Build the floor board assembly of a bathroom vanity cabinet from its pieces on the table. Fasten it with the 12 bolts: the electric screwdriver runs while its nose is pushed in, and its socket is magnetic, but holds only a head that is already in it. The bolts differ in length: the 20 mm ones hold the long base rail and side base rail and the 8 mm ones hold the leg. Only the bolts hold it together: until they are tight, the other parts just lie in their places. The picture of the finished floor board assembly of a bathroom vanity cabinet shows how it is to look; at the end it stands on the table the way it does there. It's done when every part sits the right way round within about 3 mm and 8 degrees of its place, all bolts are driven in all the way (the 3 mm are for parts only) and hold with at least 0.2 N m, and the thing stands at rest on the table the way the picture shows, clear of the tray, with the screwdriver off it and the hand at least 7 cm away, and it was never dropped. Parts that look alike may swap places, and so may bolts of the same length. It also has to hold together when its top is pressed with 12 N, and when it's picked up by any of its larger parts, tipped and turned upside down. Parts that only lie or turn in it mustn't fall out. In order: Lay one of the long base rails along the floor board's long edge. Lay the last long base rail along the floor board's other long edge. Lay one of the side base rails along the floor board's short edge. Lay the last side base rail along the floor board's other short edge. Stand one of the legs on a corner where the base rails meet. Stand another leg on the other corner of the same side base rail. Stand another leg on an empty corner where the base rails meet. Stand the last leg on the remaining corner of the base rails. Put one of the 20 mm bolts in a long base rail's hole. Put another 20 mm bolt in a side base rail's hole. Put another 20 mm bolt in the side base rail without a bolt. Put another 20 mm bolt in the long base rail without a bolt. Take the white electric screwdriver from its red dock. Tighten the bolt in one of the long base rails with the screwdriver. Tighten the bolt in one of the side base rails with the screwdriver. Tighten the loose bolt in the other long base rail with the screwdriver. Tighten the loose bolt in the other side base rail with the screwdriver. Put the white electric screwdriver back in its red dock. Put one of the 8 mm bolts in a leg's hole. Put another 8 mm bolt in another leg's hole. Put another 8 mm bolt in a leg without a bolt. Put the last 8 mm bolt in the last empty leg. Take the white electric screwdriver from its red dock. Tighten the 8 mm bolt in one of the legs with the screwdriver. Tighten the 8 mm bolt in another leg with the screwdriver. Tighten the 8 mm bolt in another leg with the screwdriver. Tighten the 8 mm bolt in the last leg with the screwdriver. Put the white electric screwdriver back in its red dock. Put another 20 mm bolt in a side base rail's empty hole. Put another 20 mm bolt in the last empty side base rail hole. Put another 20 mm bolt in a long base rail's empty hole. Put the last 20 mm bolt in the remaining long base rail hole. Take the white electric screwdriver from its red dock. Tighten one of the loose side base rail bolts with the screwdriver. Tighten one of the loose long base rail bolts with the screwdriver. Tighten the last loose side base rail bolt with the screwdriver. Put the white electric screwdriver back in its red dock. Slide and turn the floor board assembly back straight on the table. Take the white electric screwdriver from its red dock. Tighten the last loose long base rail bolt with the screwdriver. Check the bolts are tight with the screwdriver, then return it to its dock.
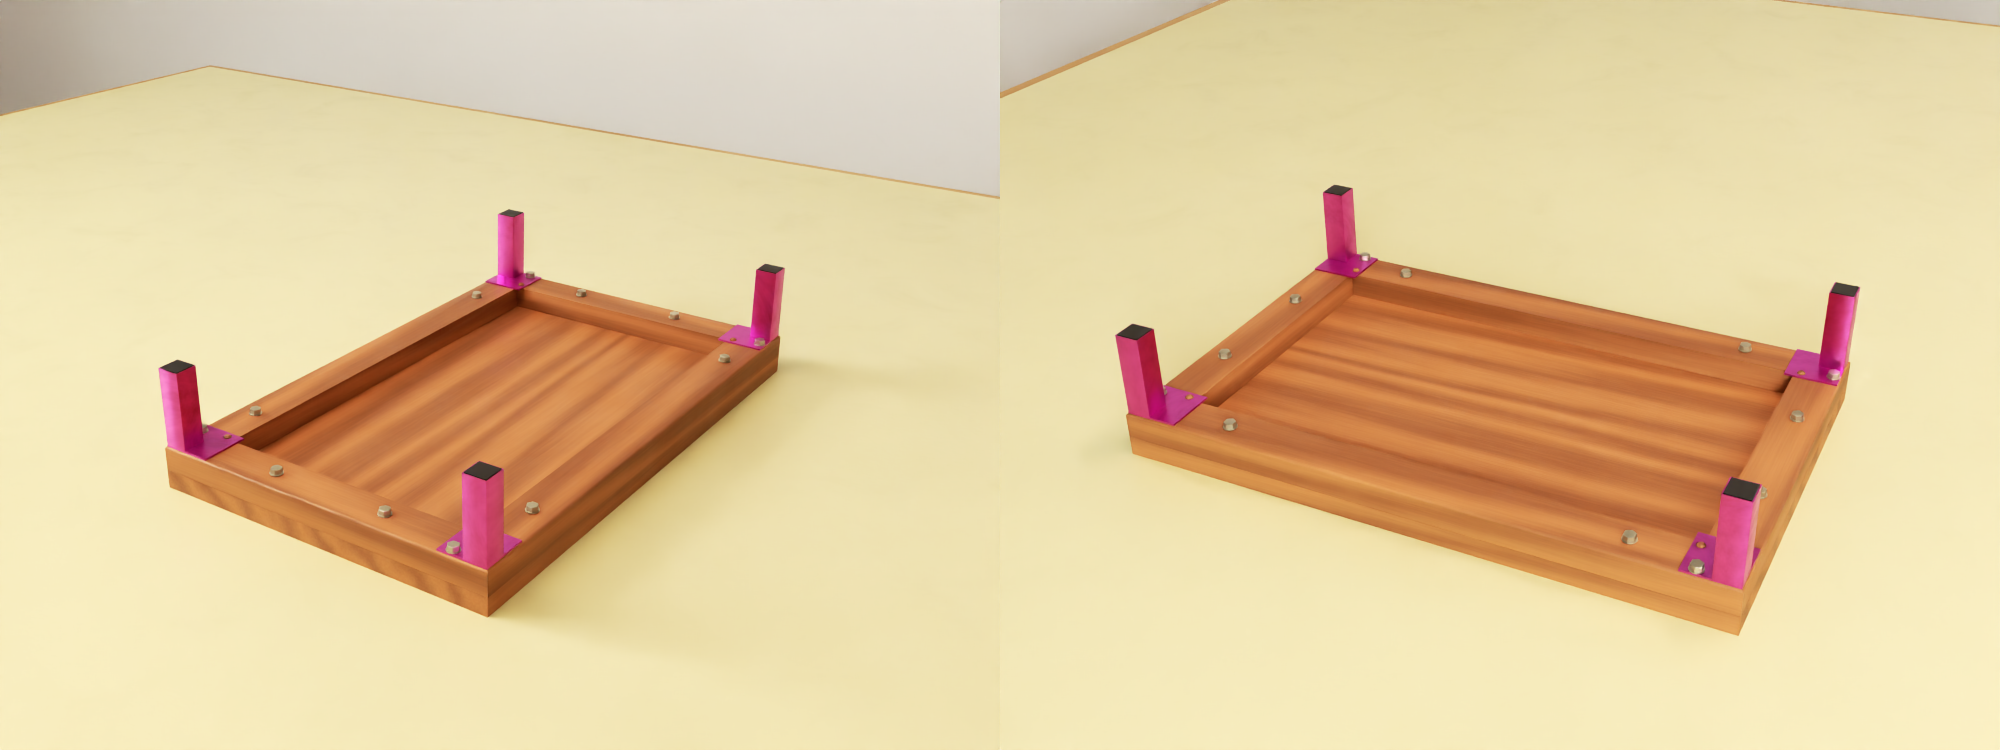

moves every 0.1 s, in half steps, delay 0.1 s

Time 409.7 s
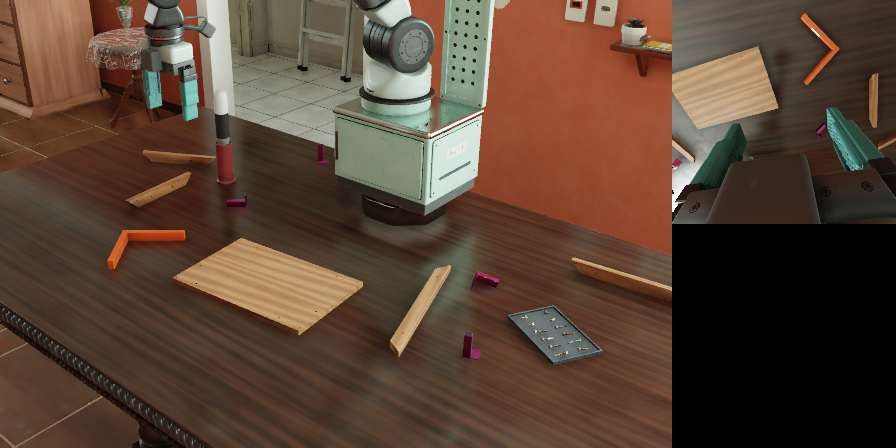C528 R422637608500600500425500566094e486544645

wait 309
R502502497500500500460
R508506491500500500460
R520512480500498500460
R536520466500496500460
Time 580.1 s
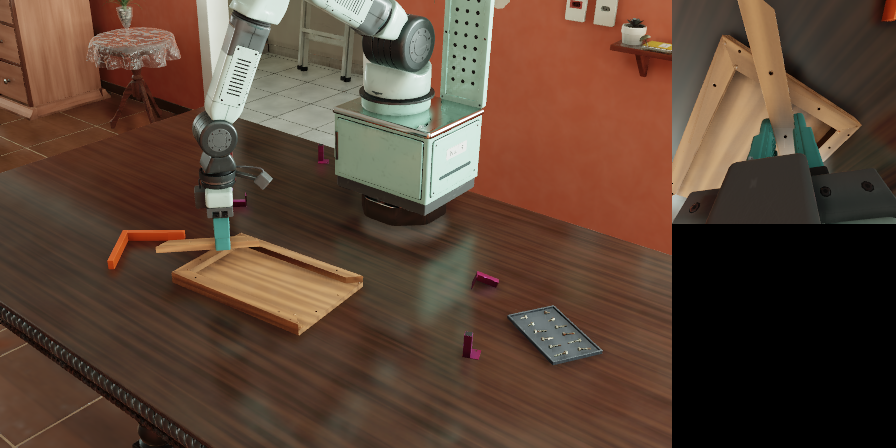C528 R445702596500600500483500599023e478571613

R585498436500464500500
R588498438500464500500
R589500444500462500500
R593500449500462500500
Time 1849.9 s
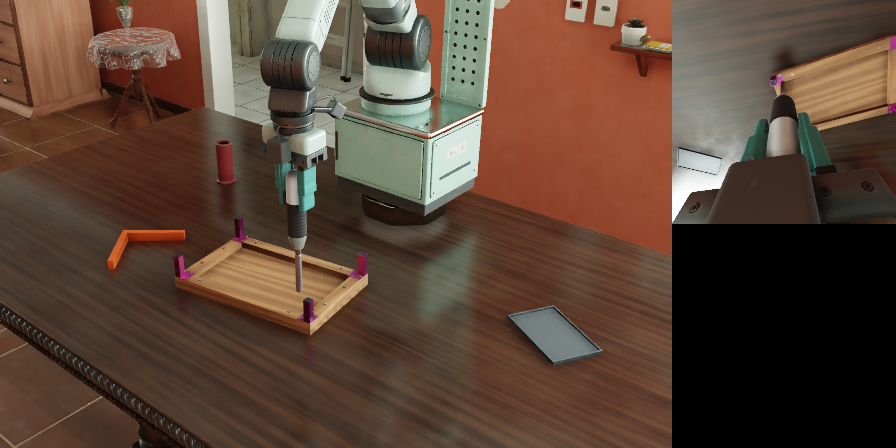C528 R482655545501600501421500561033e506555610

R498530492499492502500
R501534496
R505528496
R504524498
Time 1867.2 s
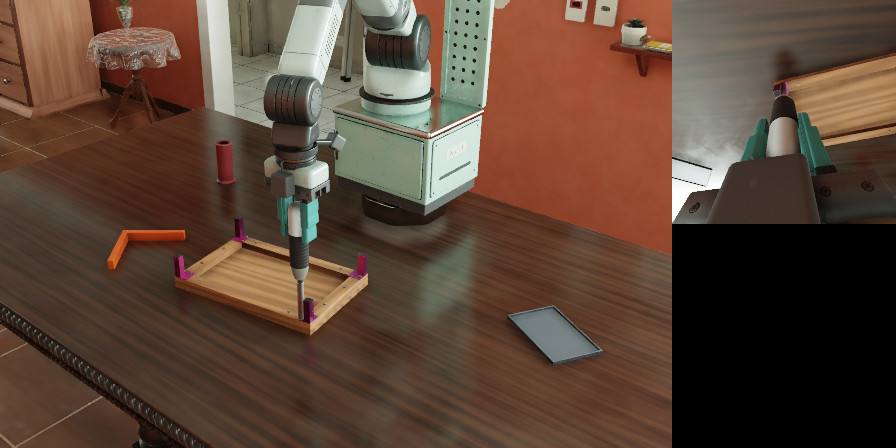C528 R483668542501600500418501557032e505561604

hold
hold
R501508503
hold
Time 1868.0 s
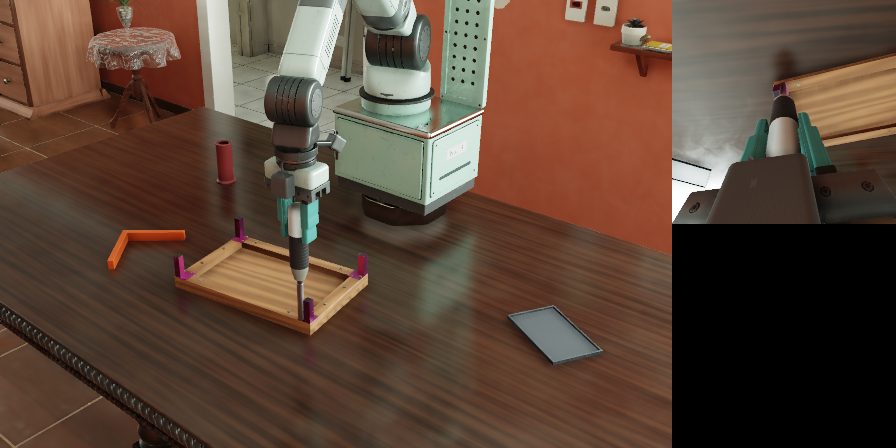C528 R483668542501600500418500557033e505561604

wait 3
R501506503501498498500
R501502503501492498500
R501472503501490498500
R499428504501490498500
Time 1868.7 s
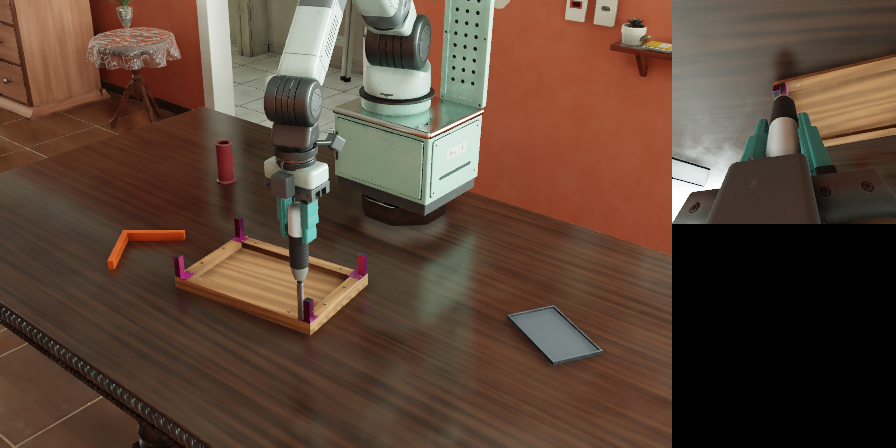C528 R483668542501600500417501555033e504561604

R496414502500494500500
R497434501
R499468502
hold
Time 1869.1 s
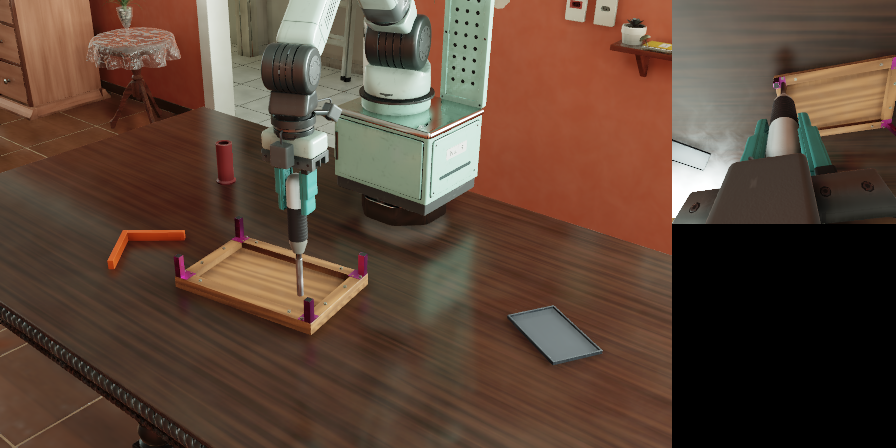C528 R483654543501600500414501551033e506555609

hold
hold
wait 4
R498502503
R492510509
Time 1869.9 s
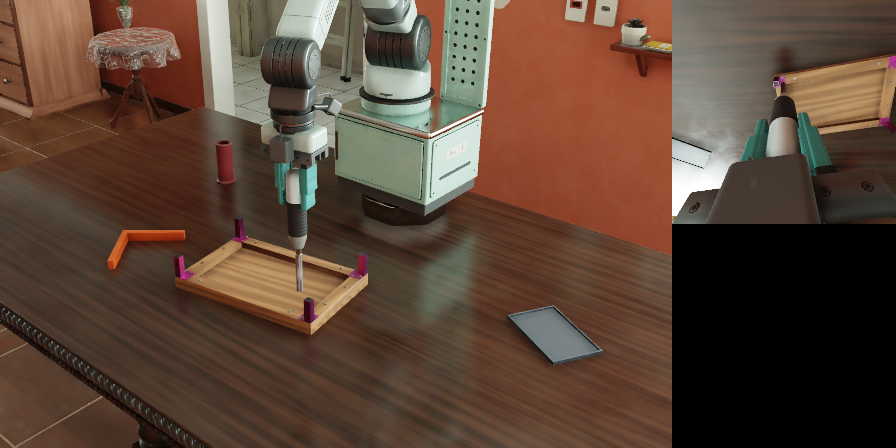C528 R483653543501600500414501551033e506555610

R483522515
R474534521502500501500
R474542521
R484542518503500499500
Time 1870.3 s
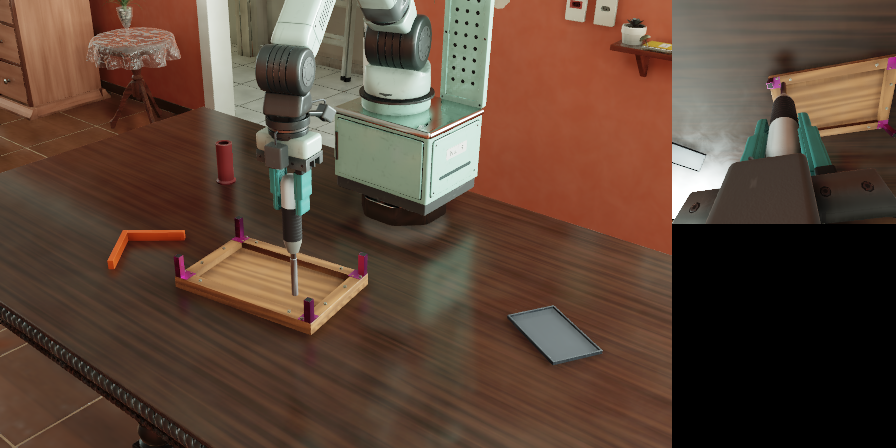C528 R480658546501600501414500551033e504556610

R493532507
R498520503
R500510500
hold
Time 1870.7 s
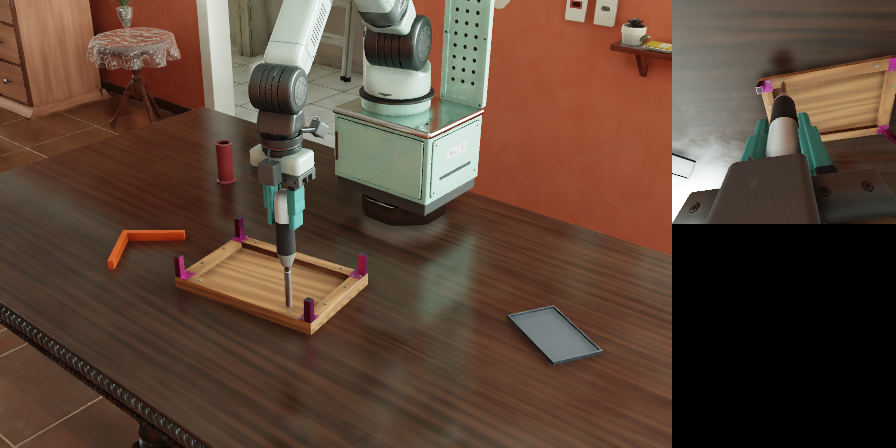C528 R477665548501600502414500551033e502559608

R500500500
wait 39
R499498497
R501498496
hold
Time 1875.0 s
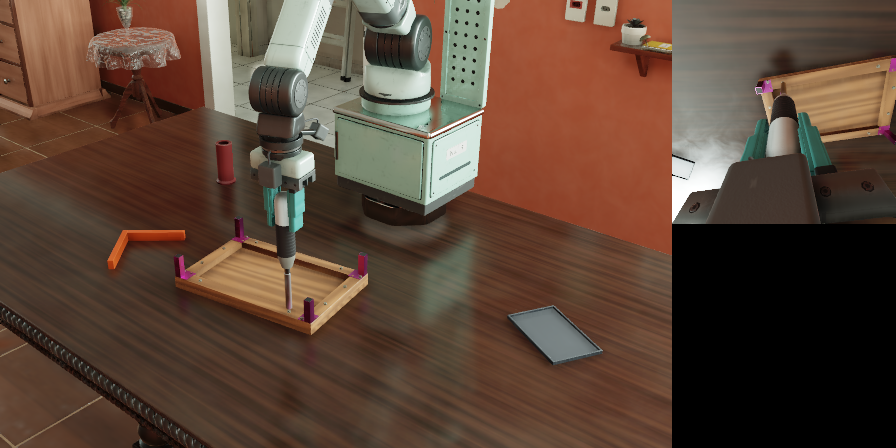C528 R477666548501600502414500551033e502559608

hold
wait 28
R500500500
R500504500
R500506500
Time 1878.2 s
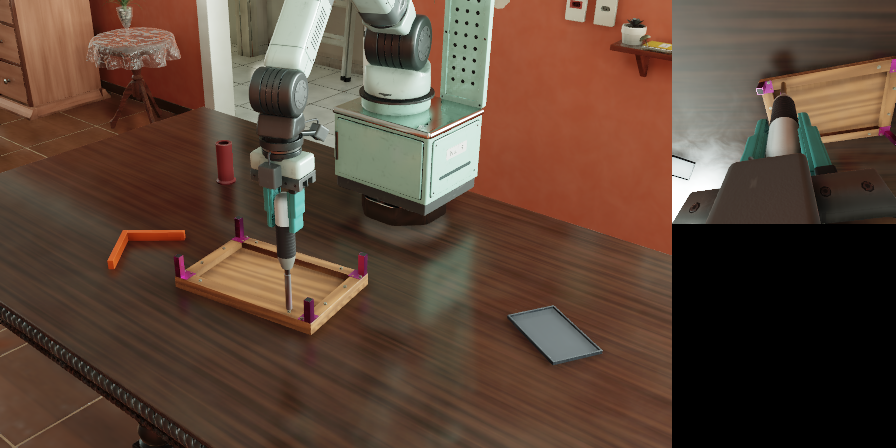C528 R477666548501600502414500551033e502559608

R500504500
R500504500
R500506500
R500506500
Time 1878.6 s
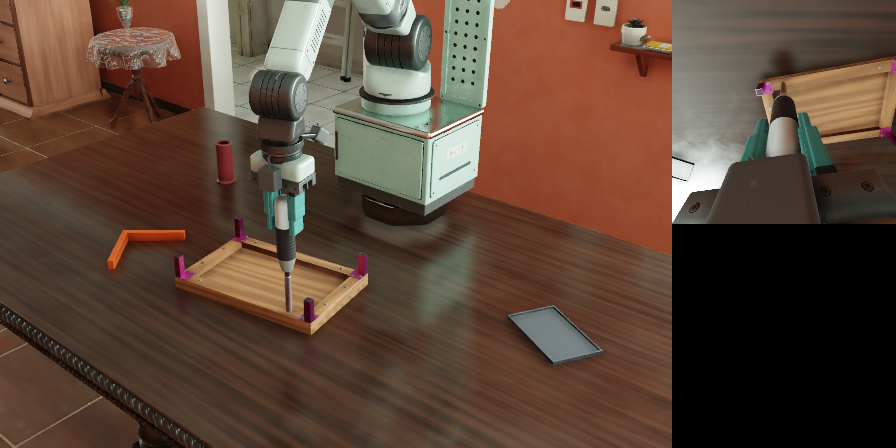C528 R477667548501600502414500551033e501560607

R500508500
hold
R500508500
R500508500
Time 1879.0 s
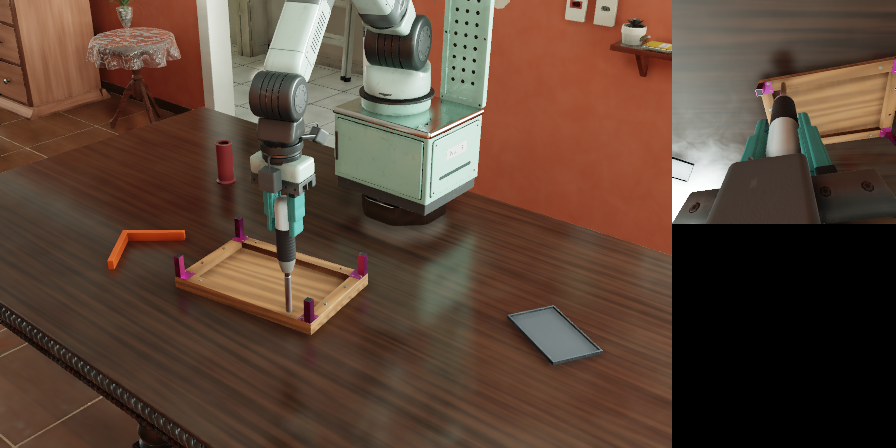C528 R477667548501600502414500551033e501560607

hold
R500508500
hold
R500508500
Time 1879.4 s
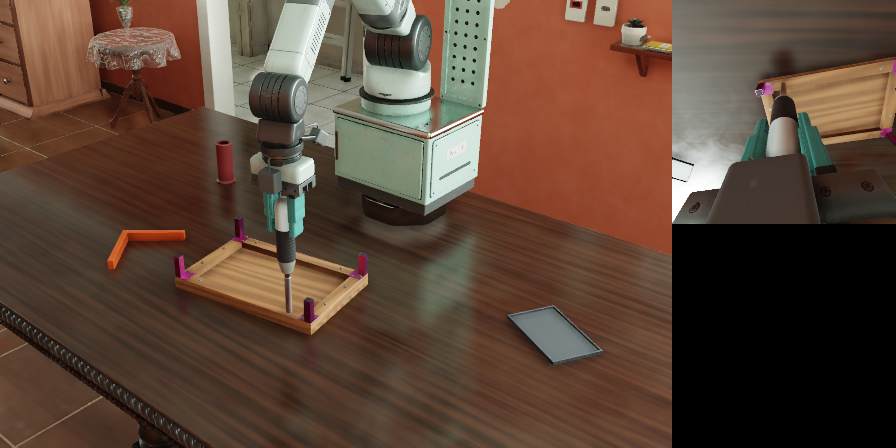C528 R477668548501600502414500551033e501560607

R500508500
hold
R500508500
R500510500
